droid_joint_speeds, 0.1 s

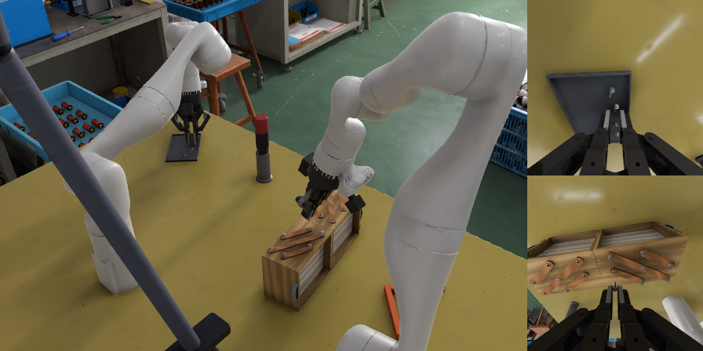R joints 8 26 -42 108 4 40 42, 356 13 191, -3 33 -94, -100 0 3, 6. L joints -11 72 62 59 -54 91 -159, 538 627 33, -20 -17 -96, 64 -76 0, 11. Camera -348 -544 945, 57 56 -60, 68 -73 -4

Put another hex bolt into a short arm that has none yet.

[0.00, 0.00, 0.00, 0.00, 0.00, 0.00, 0.00, 0.93, 0.00, 0.01, -0.01, 0.02, -0.01, -0.02, 0.01, 0.87]
